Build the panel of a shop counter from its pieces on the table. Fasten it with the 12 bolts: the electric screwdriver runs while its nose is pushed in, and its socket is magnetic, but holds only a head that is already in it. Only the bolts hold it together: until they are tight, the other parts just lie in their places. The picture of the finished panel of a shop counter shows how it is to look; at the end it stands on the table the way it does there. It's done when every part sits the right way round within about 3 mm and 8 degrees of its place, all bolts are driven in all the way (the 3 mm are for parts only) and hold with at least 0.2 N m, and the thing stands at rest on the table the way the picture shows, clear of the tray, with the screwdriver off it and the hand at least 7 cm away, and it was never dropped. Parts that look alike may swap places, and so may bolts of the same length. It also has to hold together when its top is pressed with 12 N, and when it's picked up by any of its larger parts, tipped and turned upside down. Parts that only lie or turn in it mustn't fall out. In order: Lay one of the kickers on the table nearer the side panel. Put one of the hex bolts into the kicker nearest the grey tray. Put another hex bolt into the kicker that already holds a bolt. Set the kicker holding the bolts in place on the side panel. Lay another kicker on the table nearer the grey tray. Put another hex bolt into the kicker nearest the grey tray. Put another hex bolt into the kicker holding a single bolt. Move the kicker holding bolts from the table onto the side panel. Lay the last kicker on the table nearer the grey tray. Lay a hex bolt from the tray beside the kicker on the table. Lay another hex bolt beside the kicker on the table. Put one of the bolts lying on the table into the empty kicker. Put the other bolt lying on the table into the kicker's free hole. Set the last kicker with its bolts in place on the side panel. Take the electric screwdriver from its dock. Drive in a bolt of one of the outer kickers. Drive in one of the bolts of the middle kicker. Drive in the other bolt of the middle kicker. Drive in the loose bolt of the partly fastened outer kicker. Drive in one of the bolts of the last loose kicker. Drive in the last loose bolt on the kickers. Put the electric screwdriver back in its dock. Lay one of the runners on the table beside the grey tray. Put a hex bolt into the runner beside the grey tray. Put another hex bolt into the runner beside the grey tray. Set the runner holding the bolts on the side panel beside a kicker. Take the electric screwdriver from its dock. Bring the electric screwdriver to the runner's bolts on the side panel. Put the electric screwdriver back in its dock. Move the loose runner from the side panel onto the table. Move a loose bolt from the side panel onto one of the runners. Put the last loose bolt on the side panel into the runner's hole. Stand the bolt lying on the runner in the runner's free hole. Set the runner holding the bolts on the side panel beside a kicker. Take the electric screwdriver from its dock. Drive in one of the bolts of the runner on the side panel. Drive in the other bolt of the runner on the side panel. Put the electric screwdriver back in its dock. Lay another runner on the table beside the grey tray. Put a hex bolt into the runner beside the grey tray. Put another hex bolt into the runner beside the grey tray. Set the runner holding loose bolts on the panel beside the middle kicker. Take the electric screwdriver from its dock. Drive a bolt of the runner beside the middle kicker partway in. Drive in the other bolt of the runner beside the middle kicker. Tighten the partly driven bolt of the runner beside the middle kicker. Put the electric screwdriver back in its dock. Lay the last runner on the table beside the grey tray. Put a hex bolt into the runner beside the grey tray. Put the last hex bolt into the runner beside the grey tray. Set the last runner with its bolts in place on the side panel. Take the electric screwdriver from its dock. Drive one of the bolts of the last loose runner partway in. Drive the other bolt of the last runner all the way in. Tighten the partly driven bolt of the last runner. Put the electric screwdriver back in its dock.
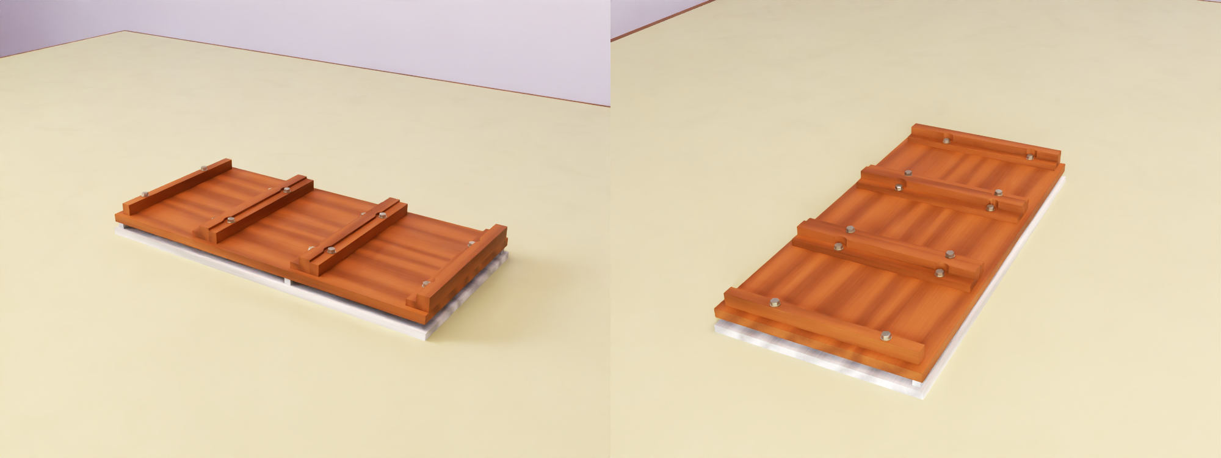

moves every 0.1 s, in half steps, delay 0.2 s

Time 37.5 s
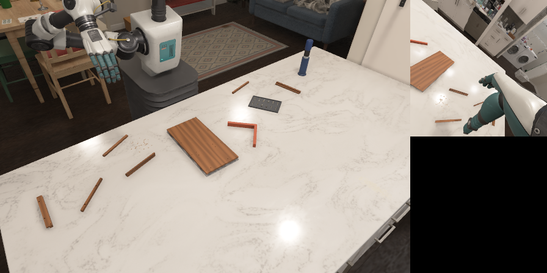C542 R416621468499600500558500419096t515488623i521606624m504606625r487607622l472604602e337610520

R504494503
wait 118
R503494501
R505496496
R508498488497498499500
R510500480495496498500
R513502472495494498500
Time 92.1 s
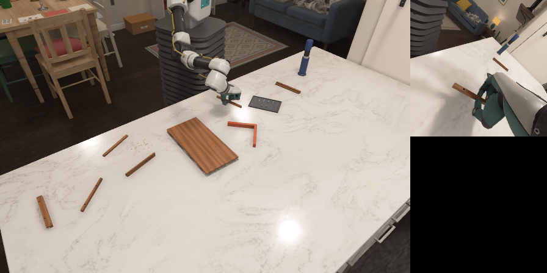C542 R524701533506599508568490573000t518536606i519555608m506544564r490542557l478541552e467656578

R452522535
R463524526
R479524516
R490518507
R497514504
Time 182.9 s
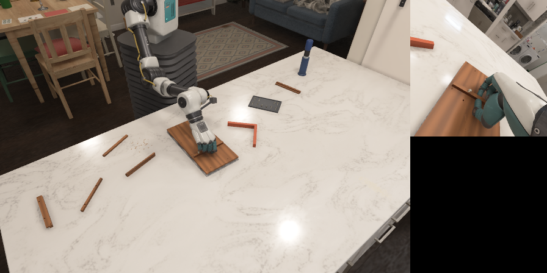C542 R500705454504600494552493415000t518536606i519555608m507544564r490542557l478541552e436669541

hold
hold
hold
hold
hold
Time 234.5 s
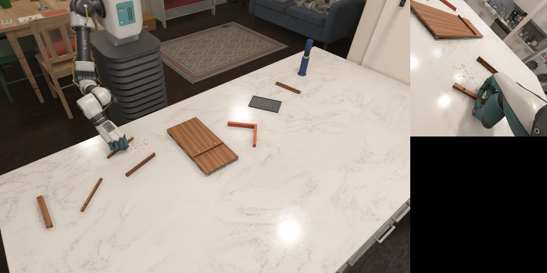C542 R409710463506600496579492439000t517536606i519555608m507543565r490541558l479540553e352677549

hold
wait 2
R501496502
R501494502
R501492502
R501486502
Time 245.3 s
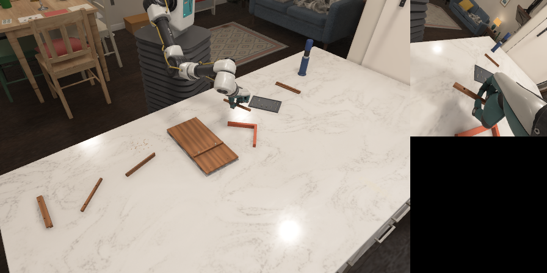C542 R532692514507600507565490575000t518536606i519555608m507544564r490542558l479541552e465659549

hold
hold
hold
hold
hold
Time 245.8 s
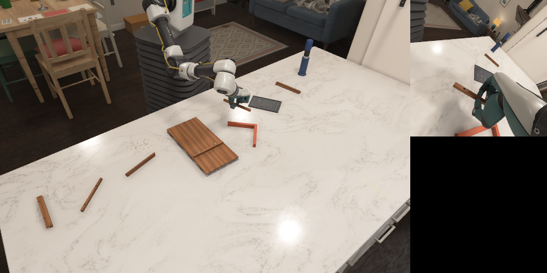C542 R533692514507600507565490575000t518536606i519555608m507544564r490542558l479541552e465659549

hold
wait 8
R491500509
R479506516
R456516525
R436524534
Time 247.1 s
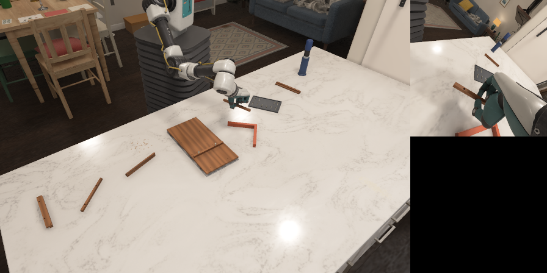C542 R532693515507600507565490575000t518536606i519555608m507544564r490542558l479541552e463661549

R419530544
R414534553
R419538553
R431542545503502501500
R452540534
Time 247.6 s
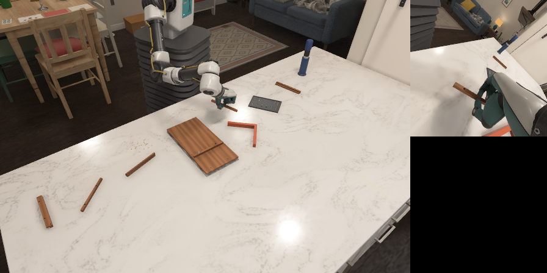C542 R515700524507600506565491575000t518536606i519555608m507544564r490542558l479541552e437669551

R472534520
R489524510
R497516504
R501508502
hold
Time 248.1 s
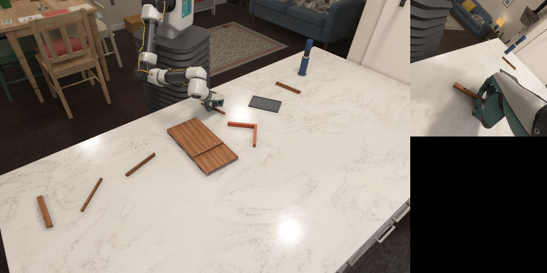C542 R506709530507600507566490575000t518536606i519555608m507544564r490542558l479541552e427670554

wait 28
Rt500503499
hold
hold
hold
hold
hold
Ri501497499
Rt500501500i500499500
Rt500499500i500501500
Rt500498500i499502500
hold
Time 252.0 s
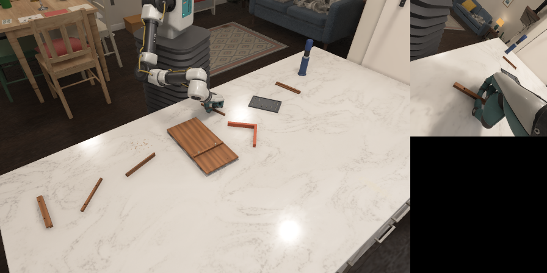C542 R506710530507600507566490575000t518536606i519556608m507544564r490542558l479541552e427670554

Ri500501500
Rt500495501i500504500
Rt500494501
R499496503t500493502i499504500
R498492501i499501500
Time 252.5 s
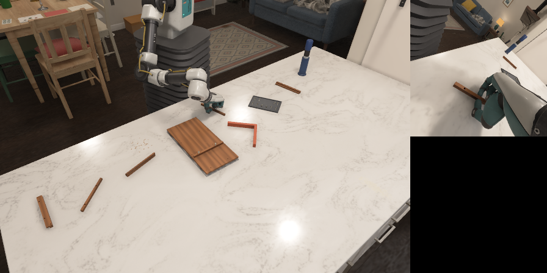C542 R506710530507600507566490575006t518532605i518560608m507544564r490542558l479541552e427670554

R500486500
R507476497498504501500
R518466492498508501500t500504500i501498500m500499510r500498508l500498507
R537460480497516504500i500498500
R556462469497524504500t499505499l500499506
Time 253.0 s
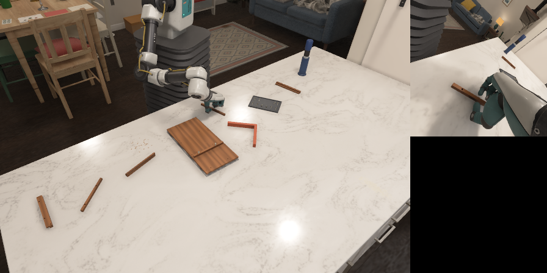C542 R508705528506600506569491572007t518530607i518560608m507543570r490540562l479539556e428669553

R574468459496532506500t500504500
R582476453496538506500t500501499i500498499
R584482452494540507500t501504497i501494497m500500498r500501498l500500498
R582484453494542505500t501509495i502490495m500500497r500500497l501500497
R575486456494538505500t501509496m500500497
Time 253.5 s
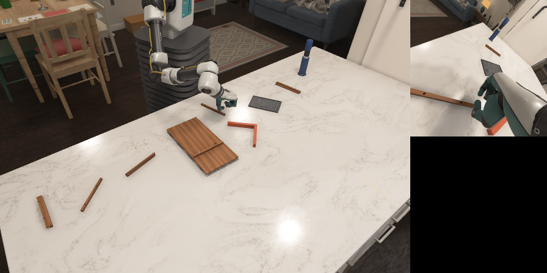C542 R524700518503600503585496553001t518534606i519557607m507543574r490540565l479539559e448670553

R566486461495534504500t499498503i499505503m500500502r500500502l500500502
R551490472497524504500t499496503m500500502r500500502l500500502
R534490484496516502500m500500502r500500502
R517494494496508500500r500500501l500500501
R504496500497504499500
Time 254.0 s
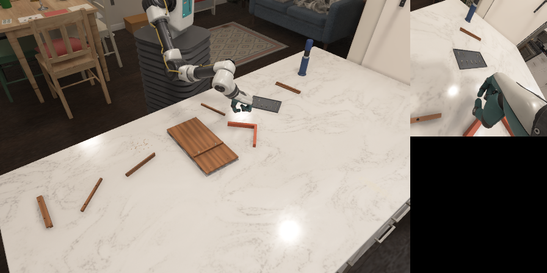C542 R539698509499600501595500530000t517536606i518558608m507543574r490540565l479539559e465666555

R498496501
hold
hold
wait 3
B501501499
B503507495
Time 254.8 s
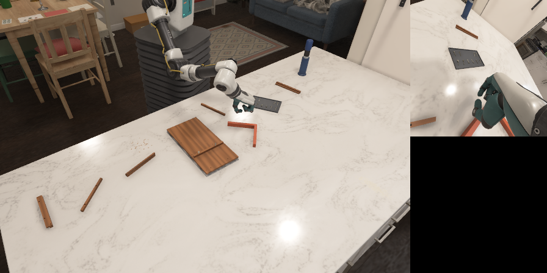C542 R540698509500600500596500529000t517536606i518558608m507543574r490540566l479539560e465666556

B506517490
B510528483
B515537477
B518545472
B521552468
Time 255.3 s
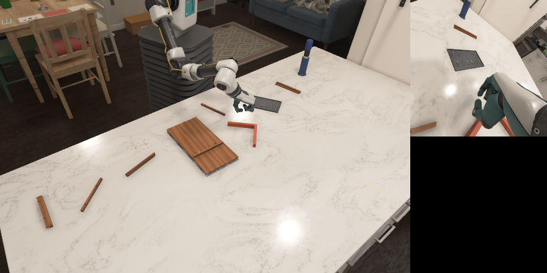C542 R543697513500600500597500523000t517536606i518558608m507543574r490540566l479539560e470666562

B523556465
B526561461
B526563460
B527565459
B527564460
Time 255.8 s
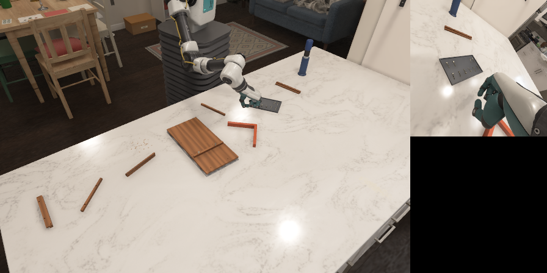C542 R550698519500600500599500511000t517536606i518558608m507543574r490540566l479539560e485666579

B526561462
B523557464
B520551468
B518543472
B514535478
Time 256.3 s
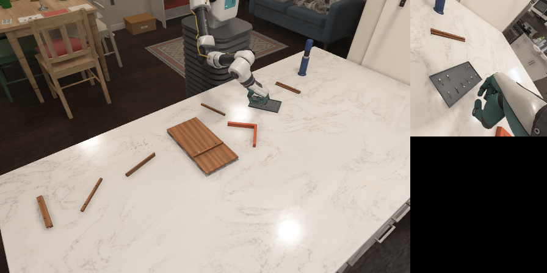C542 R560698526499600500600501498000t517536606i518558608m507543574r490540566l479539560e503666594

B510527483
B506517490
hold
hold
hold
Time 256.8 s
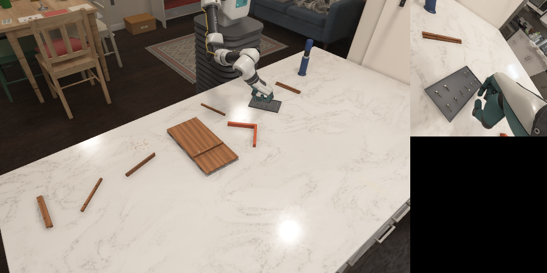C542 R564698529499600500600501492000t517536606i518558608m507543574r490540566l479539560e510666599

hold
hold
hold
hold
hold
